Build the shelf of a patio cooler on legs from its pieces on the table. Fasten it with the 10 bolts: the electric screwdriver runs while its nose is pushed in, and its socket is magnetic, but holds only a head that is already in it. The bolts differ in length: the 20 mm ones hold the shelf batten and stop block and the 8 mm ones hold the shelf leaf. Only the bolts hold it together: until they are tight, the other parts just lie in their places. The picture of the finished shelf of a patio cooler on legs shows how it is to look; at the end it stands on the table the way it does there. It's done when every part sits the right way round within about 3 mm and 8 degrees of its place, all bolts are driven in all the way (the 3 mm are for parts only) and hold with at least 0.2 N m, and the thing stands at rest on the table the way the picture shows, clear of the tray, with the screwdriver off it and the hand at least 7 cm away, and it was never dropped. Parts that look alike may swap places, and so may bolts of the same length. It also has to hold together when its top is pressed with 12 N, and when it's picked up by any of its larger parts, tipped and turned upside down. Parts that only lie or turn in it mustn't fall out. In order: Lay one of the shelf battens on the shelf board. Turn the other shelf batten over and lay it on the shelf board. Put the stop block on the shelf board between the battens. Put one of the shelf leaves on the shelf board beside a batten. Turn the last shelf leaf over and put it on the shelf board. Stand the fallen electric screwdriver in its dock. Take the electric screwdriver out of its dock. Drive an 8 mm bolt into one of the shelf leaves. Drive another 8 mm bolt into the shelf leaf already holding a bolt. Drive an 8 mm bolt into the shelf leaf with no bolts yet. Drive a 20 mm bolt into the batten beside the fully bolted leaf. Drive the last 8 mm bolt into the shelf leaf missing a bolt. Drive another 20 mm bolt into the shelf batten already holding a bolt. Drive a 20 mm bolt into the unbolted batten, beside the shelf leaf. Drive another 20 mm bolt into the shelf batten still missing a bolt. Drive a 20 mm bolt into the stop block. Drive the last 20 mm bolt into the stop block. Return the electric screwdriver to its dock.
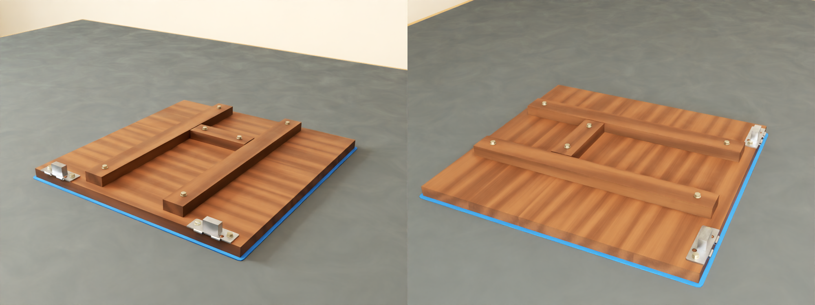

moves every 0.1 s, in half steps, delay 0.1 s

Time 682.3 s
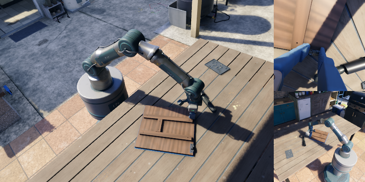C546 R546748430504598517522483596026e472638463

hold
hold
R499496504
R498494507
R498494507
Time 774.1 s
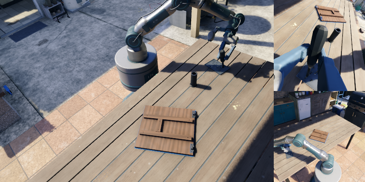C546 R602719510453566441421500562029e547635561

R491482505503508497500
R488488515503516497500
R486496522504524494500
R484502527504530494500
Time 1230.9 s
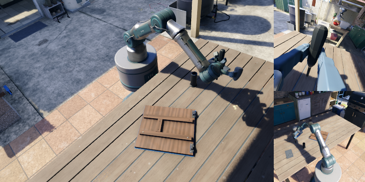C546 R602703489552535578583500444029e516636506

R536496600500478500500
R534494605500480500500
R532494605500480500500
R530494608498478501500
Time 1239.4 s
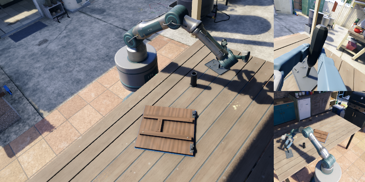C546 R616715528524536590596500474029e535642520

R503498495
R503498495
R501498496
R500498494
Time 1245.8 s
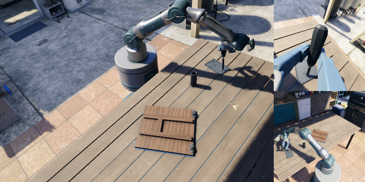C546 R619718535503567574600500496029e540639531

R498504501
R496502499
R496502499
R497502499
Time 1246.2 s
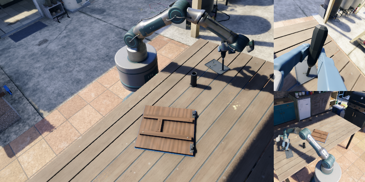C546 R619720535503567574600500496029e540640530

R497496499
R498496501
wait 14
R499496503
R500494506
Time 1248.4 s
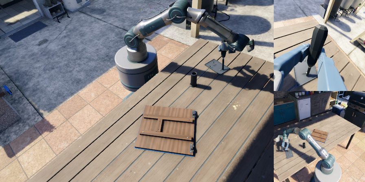C546 R620720536503567574600500496029e540640531

R492494513
R492494513
R489494512
R489496512
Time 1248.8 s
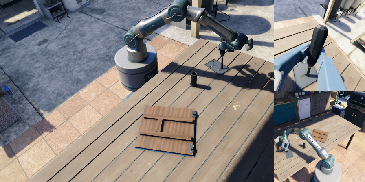C546 R619720539503567574600500496029e540637533

R489494510
R489496510
R488496508
R487496506
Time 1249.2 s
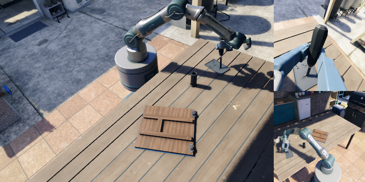C546 R617720542503567574600500496029e539635534

R487496506
R487496506
R487494506
R489494504
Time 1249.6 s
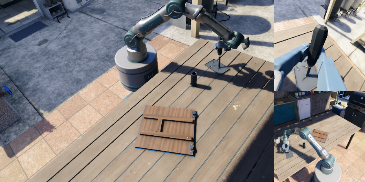C546 R615720543503567574600500496029e537633535

R490496501
R492498501
R492496501
hold
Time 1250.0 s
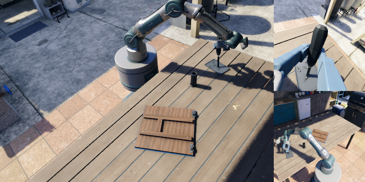C546 R614720544503567574600500496029e537632535

R494490500
R498482501
R499478504496500501500
R499488515489500499500
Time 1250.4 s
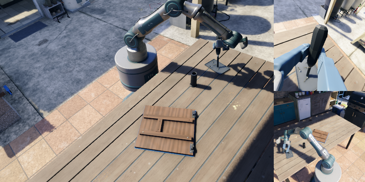C546 R613719544503567574600500496029e536631536

R497504528481500500500
R494514538473500501500
R494520544469500502500
R495522546465502501500
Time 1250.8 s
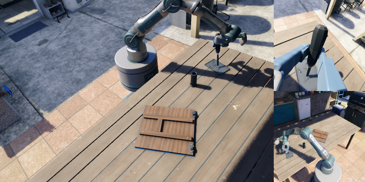C546 R613720549502576565600500496029e534626542

R496524546465502501500
R496522544468500500500
R495520535473500501500
R496516527479500501500
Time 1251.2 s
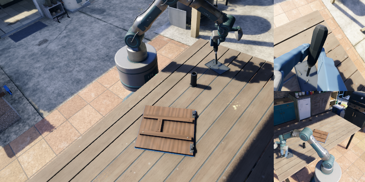C546 R612726559502589545600500495029e532620553

R498510518487500500500
hold
hold
hold
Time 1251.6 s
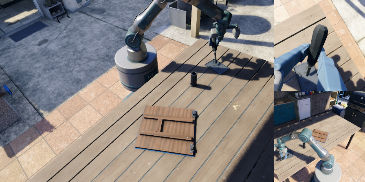C546 R612729563502593536600500495029e531619558

hold
hold
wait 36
R499490490504500501500
R500480477513500500500
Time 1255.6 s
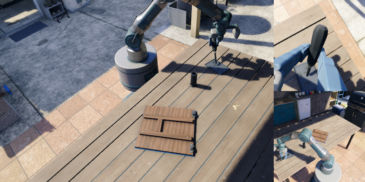C546 R612729563502593536600500495029e531619558

R506472462523500499500
R509464453529500499500
R509462446534500499500
R509460444535500499500
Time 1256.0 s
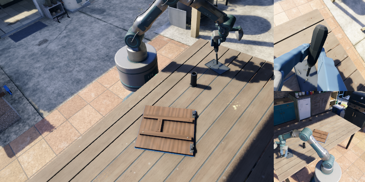C546 R614724556502587549600500495029e533622551

R508464449535500497500
R508468455531500498500
R505476466525500498500
R504482475516500499500
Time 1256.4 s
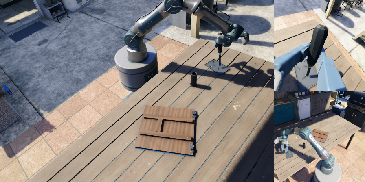C546 R616717545503573568600500495029e536630539

R502488487510500499500
hold
hold
hold
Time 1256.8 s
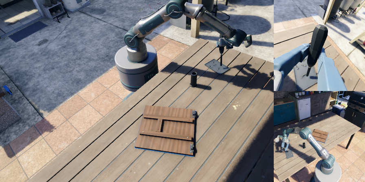C546 R617715542504567574600500495029e537634535

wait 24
R496498499
R495500497
R492504496
R492504496
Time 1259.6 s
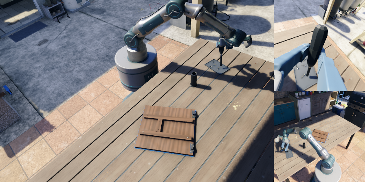C546 R617716542504567574600500495029e537634535

R492504496
R494506496
R495508497
R496506499
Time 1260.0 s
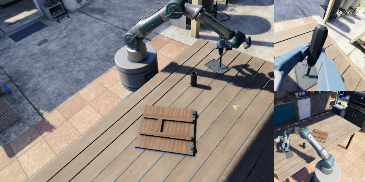C546 R616718541504567574600500495029e537634534

R496504501
R496504501
R496504501
R498502501
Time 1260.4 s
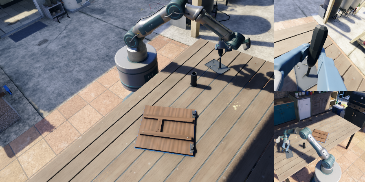C546 R616720541504567574600500495029e538635534

R498496501
hold
hold
hold
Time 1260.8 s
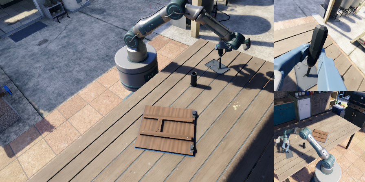C546 R616720541503567574600500495029e538635534

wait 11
R496496501
R492494507500500500500
R489494510
R486494509
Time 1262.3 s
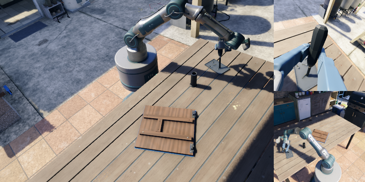C546 R615720542504567574600500495029e538634534

R487494505
R489494504
R491496503
R492496503
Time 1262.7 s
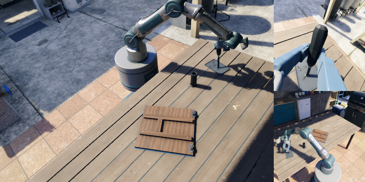C546 R613720543504567574600500495029e536632535

R492494501
R492494501
R492496501
R492498503
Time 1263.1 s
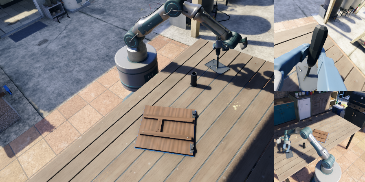C546 R612720543504567574600500495029e536631535

R492494503
R496486501
R501482504498500501500
R500486513492500501500
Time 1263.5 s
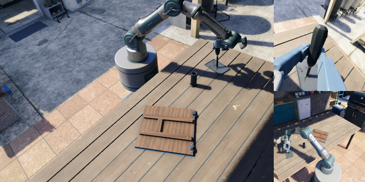C546 R612719544504567574600500495029e535630536

R496498527484500501500
R496510537475500500500
R495520546468500500500
R495524553465500501500
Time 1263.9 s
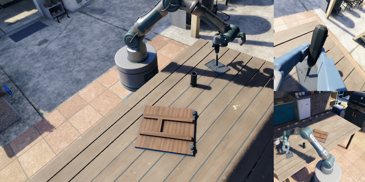C546 R612720550503577564600500495029e533626541

R493526553463500502500
R493526549466500501500
R493522542473500501500
R496516531479500501500
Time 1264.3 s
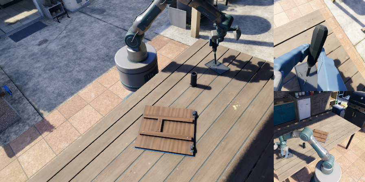C546 R611727561502590544600500495029e531620553

R496508520485500501500
R497500510
hold
R497496499500500500500
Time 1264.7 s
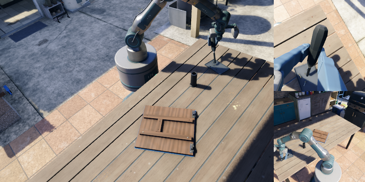C546 R611729564502593536600500495029e530618559

hold
hold
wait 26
R497502499494502500500
R499510496488502502500
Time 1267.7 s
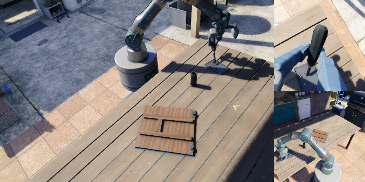C546 R611729564502594535600500495029e530618559

R501520496480502503500
R504526492473504501500
R504528492473504501500
R502526489475504502500
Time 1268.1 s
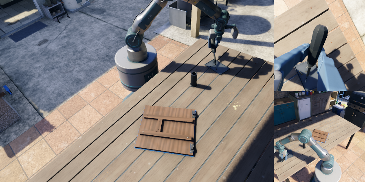C546 R612735563501598521600500493029e532619562

R502522489482502502500
R501518489487502500500
R498508494
hold
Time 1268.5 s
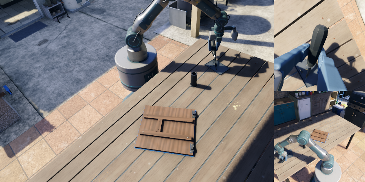C546 R612740561500600509600500491029e534621564

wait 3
R497496499
hold
R496498499
R496498501
R496500501
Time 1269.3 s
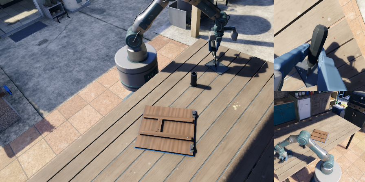C546 R612741561501600509600500491029e534621564

hold
R496500499
R497494499
R498494501
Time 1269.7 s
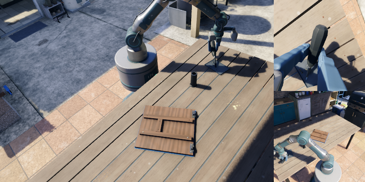C546 R612741560500600508600500491029e534621565

hold
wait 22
R497496499
R496496495
R497496491
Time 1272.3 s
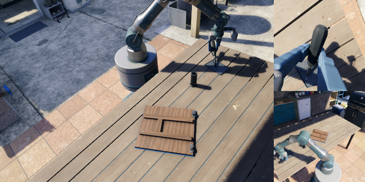C546 R612741560501600508600500491029e534621564

R496496489
R495496487
R495496485
R497496484
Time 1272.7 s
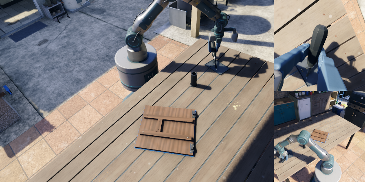C546 R612741558501600508600500491029e534621563

R497496484
R497494486
R495494487
R497494484
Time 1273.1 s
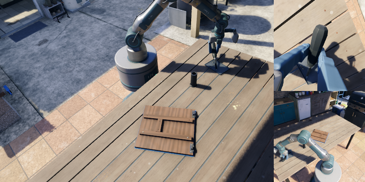C546 R612741555501600509600500491029e534621562

R501496485
R504496486
R504496488498500501500
R504496488
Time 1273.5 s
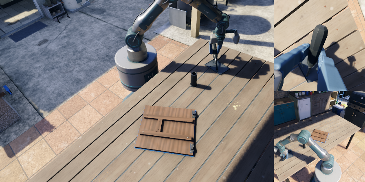C546 R612741552500600509600500491029e535622560

R506494487
R506494487
R505496490
R505498490
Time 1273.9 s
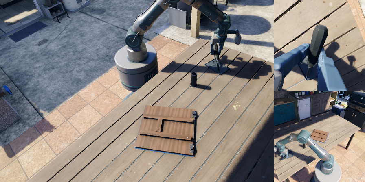C546 R614741549500600508600500491029e536623559

R504496488
R502494489
R501494491
R498496494
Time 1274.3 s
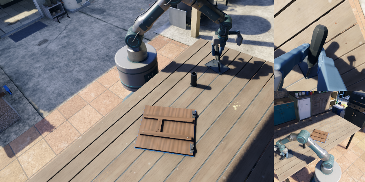C546 R615741547500600508600500491029e537624558

hold
hold
hold
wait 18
R497498497501496510500
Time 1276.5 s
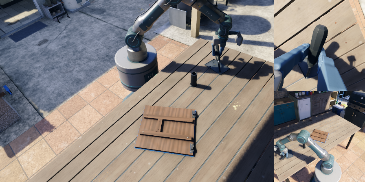C546 R615741547500600508600500491029e537624558

R495500497501490523500
R493500498502486531500
R489500499501486534500
R489500499503486533500
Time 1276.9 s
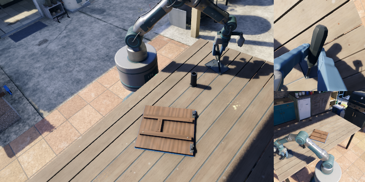C546 R615741547487599509599514497029e542630557

R490500501503486533500
R490500501503486533500
R489500499503486533500
R489498499505486532500
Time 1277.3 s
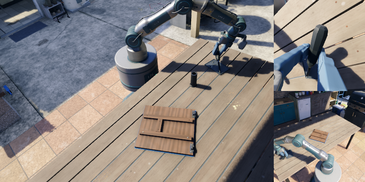C546 R613742547463592508593537506029e552643557

R491498499505486532500
R491500499505486532500
R490500501503486533500
R492500501503490522500
